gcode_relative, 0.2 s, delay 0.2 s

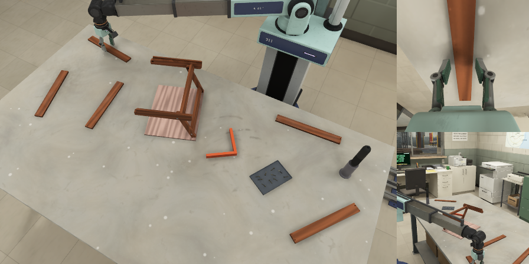R 460 -848 24, 0 0 -100, 99 -12 0, 50. Base. Camera 1376 225 1177, -48 -27 -83, -49 87 0

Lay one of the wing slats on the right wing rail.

G91 G1 X0.1 Y0.1 Z-2.2
